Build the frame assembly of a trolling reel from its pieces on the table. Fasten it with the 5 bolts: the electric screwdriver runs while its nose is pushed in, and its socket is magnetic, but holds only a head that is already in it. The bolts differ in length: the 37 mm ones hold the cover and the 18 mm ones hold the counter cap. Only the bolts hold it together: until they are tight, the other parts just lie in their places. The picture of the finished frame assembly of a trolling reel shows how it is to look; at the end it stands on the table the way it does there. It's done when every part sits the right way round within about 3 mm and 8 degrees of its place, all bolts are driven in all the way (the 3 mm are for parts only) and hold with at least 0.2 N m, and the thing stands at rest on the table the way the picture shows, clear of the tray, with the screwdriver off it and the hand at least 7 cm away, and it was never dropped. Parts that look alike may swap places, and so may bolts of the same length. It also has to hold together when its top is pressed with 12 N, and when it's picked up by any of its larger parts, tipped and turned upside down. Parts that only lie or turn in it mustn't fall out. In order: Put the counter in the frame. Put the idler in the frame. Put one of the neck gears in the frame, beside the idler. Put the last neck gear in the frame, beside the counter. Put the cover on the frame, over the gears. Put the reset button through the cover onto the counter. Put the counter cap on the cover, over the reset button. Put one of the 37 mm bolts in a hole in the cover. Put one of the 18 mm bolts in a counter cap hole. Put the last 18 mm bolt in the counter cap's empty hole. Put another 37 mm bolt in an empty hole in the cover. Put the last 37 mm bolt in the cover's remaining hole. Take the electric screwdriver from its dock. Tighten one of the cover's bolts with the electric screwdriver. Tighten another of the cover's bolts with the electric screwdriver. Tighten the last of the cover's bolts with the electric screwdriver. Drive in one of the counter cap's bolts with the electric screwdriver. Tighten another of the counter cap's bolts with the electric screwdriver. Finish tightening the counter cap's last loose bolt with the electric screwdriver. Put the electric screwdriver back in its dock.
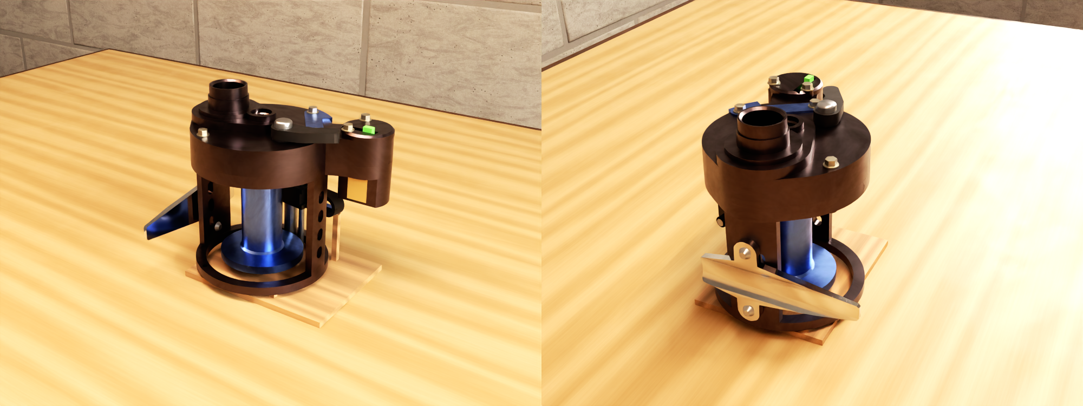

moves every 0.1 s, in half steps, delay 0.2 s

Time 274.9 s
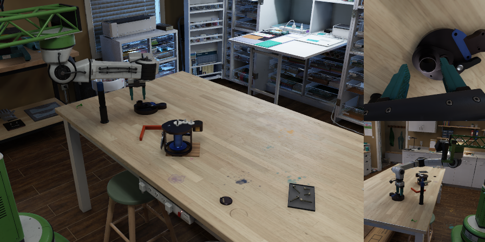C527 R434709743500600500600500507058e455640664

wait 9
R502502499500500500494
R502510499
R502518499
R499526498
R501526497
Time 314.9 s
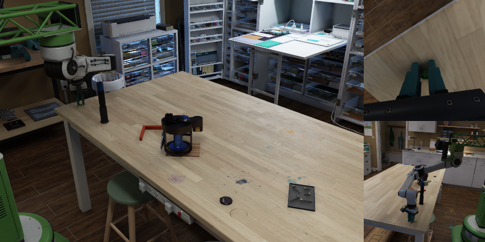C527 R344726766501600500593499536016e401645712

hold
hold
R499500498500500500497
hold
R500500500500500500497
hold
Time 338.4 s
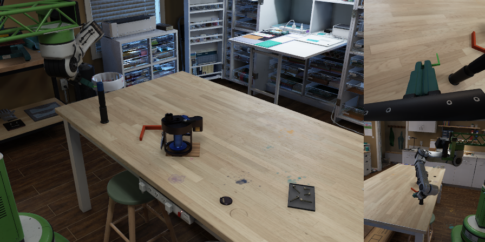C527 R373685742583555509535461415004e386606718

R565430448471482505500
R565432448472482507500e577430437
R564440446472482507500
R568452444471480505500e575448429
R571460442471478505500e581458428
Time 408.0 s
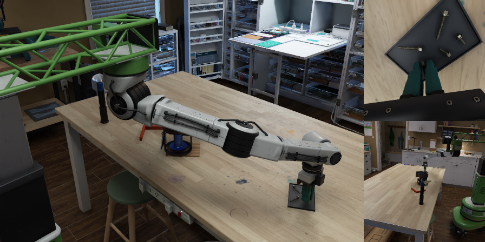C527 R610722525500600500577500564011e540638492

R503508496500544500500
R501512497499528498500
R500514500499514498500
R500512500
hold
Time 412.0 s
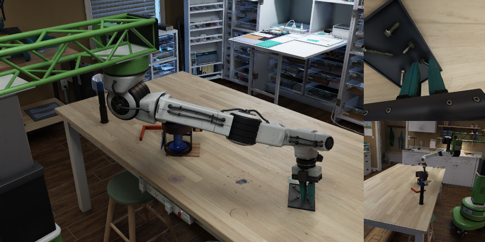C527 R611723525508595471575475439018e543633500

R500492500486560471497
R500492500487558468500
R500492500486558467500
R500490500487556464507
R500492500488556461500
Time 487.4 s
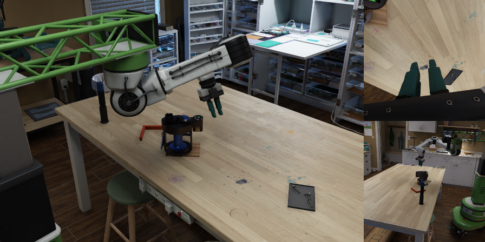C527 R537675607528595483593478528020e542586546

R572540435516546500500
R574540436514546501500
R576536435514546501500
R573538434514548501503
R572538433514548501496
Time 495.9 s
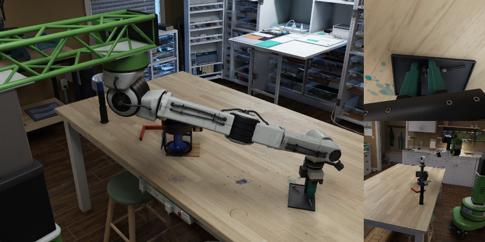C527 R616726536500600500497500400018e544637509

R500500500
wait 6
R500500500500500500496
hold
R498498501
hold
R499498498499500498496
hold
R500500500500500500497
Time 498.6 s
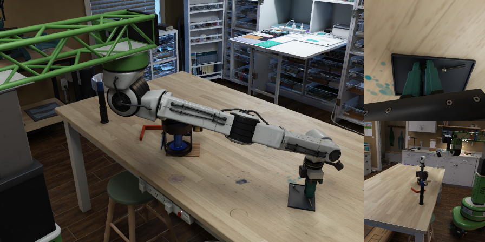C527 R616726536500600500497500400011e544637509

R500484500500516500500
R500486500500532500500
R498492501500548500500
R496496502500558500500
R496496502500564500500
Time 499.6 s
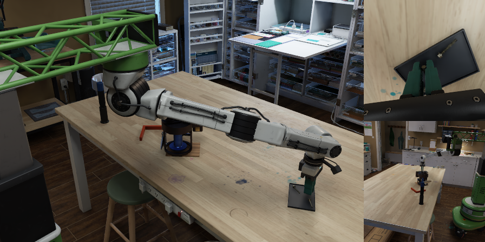C527 R615722536500600500434500425011e544634506

R496500502500568500500
R496500502500568500500
R497498499500568500500
R497498499500566500500
R496500500500566500500
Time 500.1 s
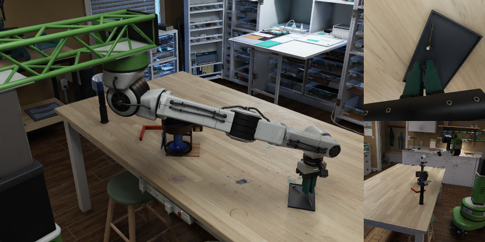C527 R615722537500600500403500476011e544633506

R496500500500566500500
R496500500501564502500
R498504501501554502500
R498512501500540500500
R500516500500522500500
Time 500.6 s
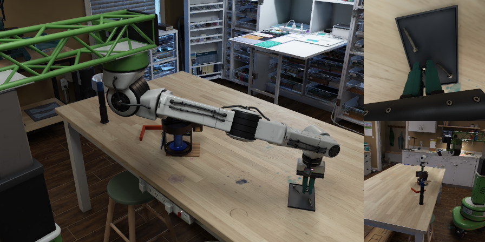C527 R614722537500600500406500534011e544633505

R499516498500510500500
hold
R500502500
R500500500
hold
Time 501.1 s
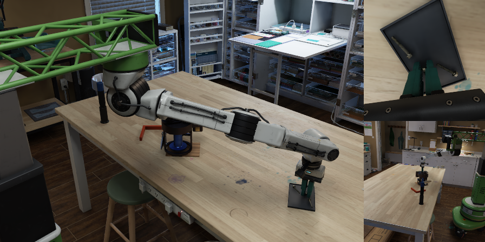C527 R614726537500600500415500552011e544635506

hold
hold
hold
R500500500500500500507
hold
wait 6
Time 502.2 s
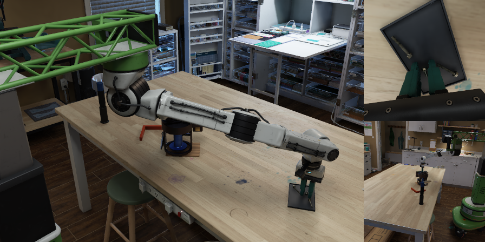C527 R614726537500600500415500552018e544635506

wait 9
R500498500500496500500
R500496500502490499500
R500496500503480496500
R500496500506470494500
R500496500508458493500
R500494500509448491500
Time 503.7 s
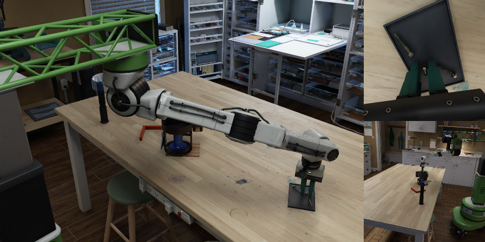C527 R614725537501600501410501543018e544634505

R501494502509442488500
R501492502508438486500
R501494502507436484500
R501492502507436484504
R501492502506436483500
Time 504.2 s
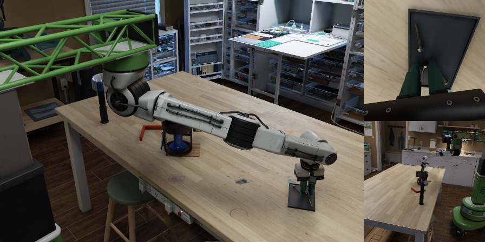C527 R614724537508599511400508495018e542634497

R500492500505436481500
R499494503506436478500
R499494503504438477497
R501492502503438476500
R501492502502438474500
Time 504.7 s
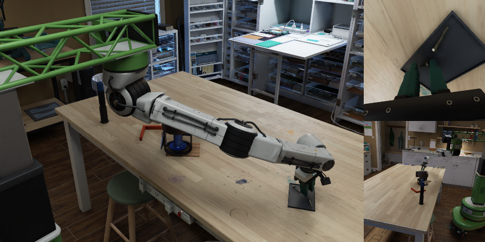C527 R614722538515596523422526443022e538636488

R501494502502438474507
R498494501501440472500
R500492500500440470500
R500492500499442469500
R501492502498442467500
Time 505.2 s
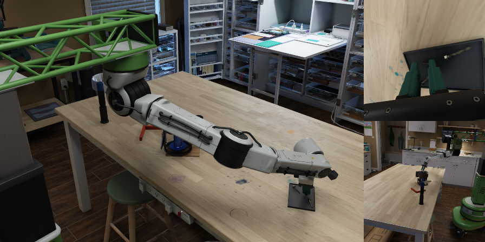C527 R614720538521592534471539413019e533640482

R501490502497442465500
R501492502497442465500
R501492502496444463504
R500492500495446462500
R498490501494446460497
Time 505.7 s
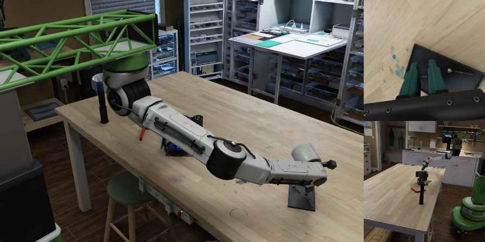C527 R615718538527585545530537412023e528645476

R498494501492448461500
R501496502492452461500
R501498502493460467507
R500502500496466472500
R500504500496476480500
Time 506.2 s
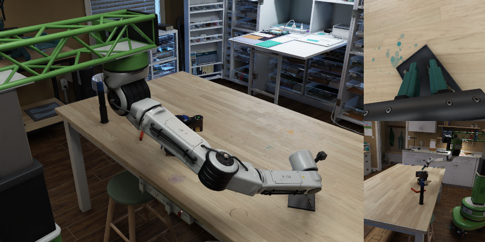C527 R615717539533578554575513435020e522652473

R498506501497486486500
R500504500498492492500
hold
hold
hold
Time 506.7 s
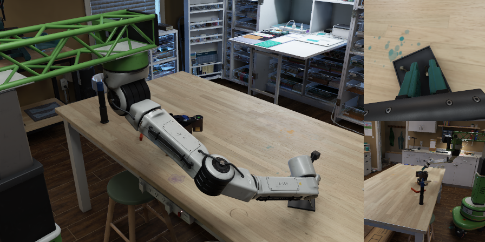C527 R615718539535574557585500448020e520657473

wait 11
R500504500
R500510500500498500500
R500518500
R499522498500496500500
R497516499
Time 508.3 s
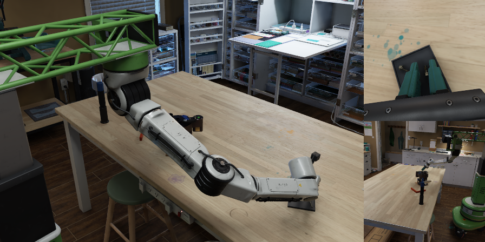C527 R615719539534575557586500449020e520657474

R500508500
hold
hold
hold
hold
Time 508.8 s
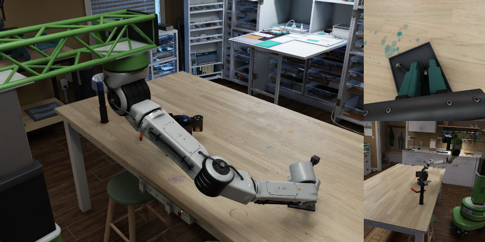C527 R615722539533575558587500450020e520659476

hold
R500500500
R500504500
hold
R500504500
R502504499
R500506500
R500500500
hold
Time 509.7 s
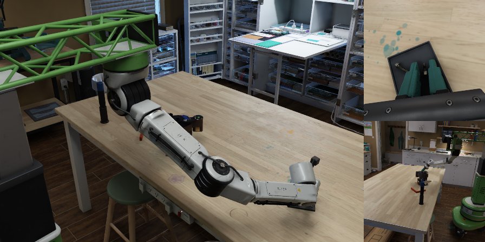C527 R615723539533574558587500450020e520660476

hold
hold
hold
hold
hold
R500500500500500500480
R500498500
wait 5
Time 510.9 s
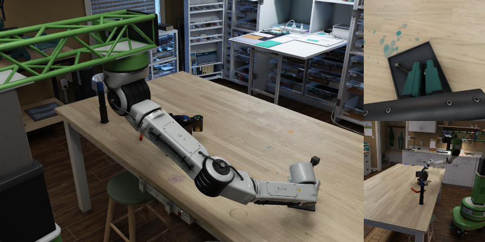C527 R615723539533575558587500450011e520660476

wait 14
R498494501
R498488501
R494478506499498498500
R485472515496494497500
R475464525491492496500
R464458534487490493500
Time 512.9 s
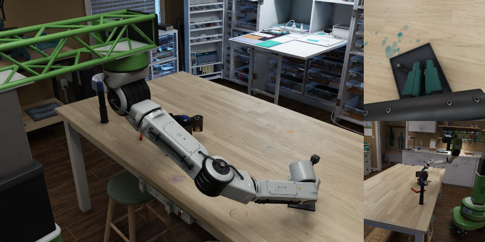C527 R614721539534574558587500450011e520659475

R451454548484486493500
R440456561481482490500
R434458566477478492500
R431460565476478490500
R432460567477478492500
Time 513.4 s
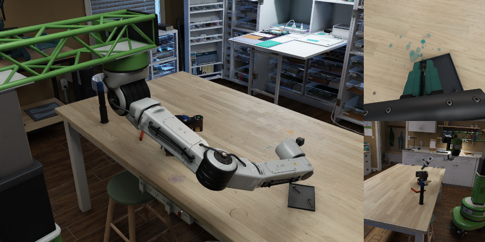C527 R604711549533579552591488460011e521647469

R430460568477478492500
R431458570477476492500
R431456570477476492500
R430456568477476495500
R429458566477476495500
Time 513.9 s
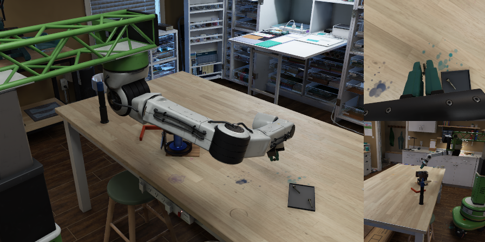C527 R586700567531586541595474483011e531628472

R429456566477476495500
R431454565477476495500e535450572
R432454567477476496500
R430458568478476498500
R430460571478474498500
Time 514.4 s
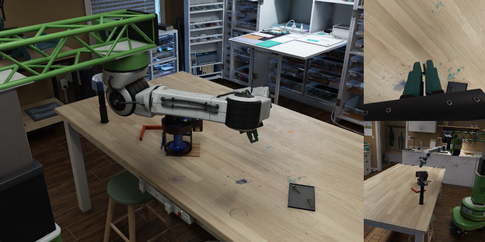C527 R568689584528592529594468510011e541612489

R427454570478474498500
R427456570478474498500
R429458569479474500500
R428462567478474501500
R428468565478474501500
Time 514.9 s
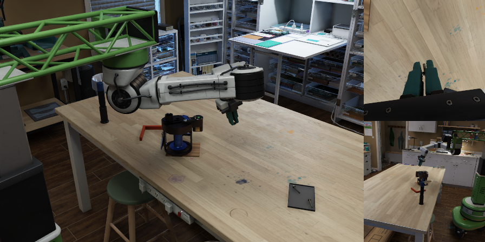C527 R549678602525595516588470537011e547600514

R429478566479472503500
R429486569479472503500
R429492574480472504500
R429498574480472504500
R436510565482474505500
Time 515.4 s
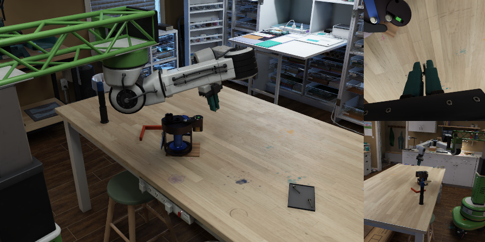C527 R531671620521598503576482562011e545595542

R443522554484478504500
R458530539488484502500
R470532528492488502500
R484530516496492502500
R492528507
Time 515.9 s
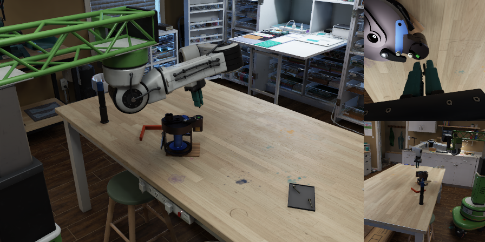C527 R515674635518598491562496579011e538598567

R498518501
hold
hold
hold
hold
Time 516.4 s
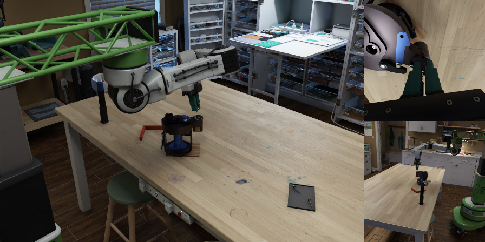C527 R513680638518598490559497581011e536602571

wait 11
R498502501
R496508502499500498500
R496510502
R496510502499500498500
R498508501499500498500
R498508501
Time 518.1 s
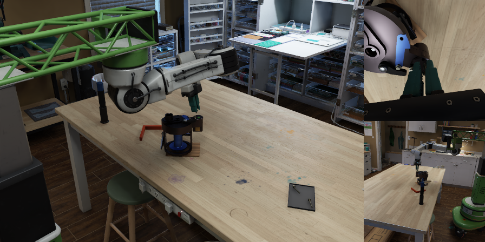C527 R513681638519598490559497581011e536603572

R498508501499500498500
R498506501
R498504501
R500504500
hold
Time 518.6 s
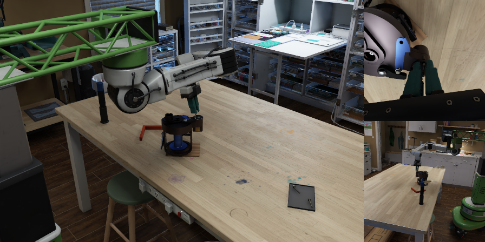C527 R512683638520597489559497581011e535604573

R499502498
hold
R502502499
hold
R504500498
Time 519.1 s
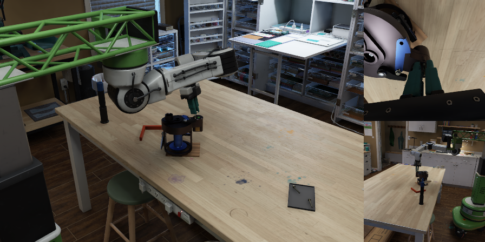C527 R512684638520597489559497581011e535604573

R501498497494500494500
R499500498489500483500
R496500500485500476500
R496500500482500476500
R496500502482500476500
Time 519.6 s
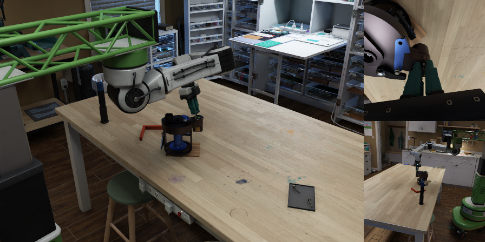C527 R512685638527595484559497581011e533603576

R495502503485500476500
R495502503487500480500
R496502502490500485500
R498504501492500490500
R500504500
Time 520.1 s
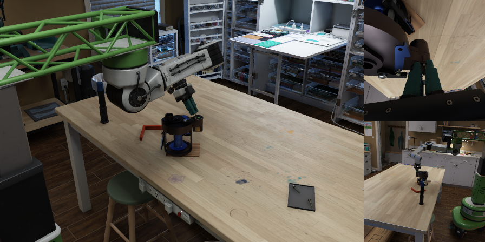C527 R511685639545585471558497581011e523602588

R500506500
R498506501
hold
hold
hold
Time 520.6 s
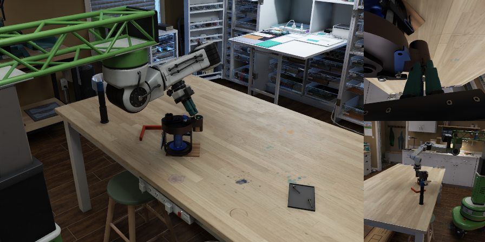C527 R511687639547583469558497581011e521604591

hold
hold
hold
R499500498500500500514
R499500498500500500505
